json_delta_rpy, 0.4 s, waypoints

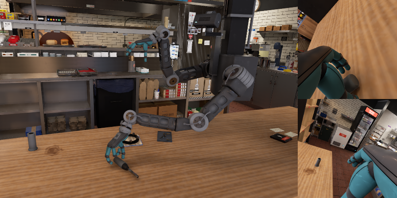R 596 12 517, 30 16 -94, 95 -3 30, 96, tips 15 -12 123, 21 106 124, 4 106 125, -13 107 122. L 684 368 26, -13 16 -98, -78 -62 0, 60, tips 15 -10 125, 24 -84 125, 6 -85 125, -10 -40 66. Base. Camera 583 1361 623, -5 -96 -27, -100 4 3

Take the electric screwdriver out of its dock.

{"left": {"position": {"x": 0.9, "y": -0.5, "z": -3.0}, "rotation": {"roll": 0.0, "pitch": -0.1, "yaw": 0.0}, "grip": 0.63, "thumb": {"thumb_x": 0.1, "thumb_y": 0.3, "thumb_z": 0.0}, "index": {"index_x": 0.1, "index_y": -0.5, "index_z": 0.0}, "middle": {"middle_x": 0.0, "middle_y": -0.2, "middle_z": 0.0}, "ring": {"ring_x": 0.0, "ring_y": 0.0, "ring_z": 0.1}}, "base": {"forward": 0.0, "left": -0.1, "turn_left": 0.0}}
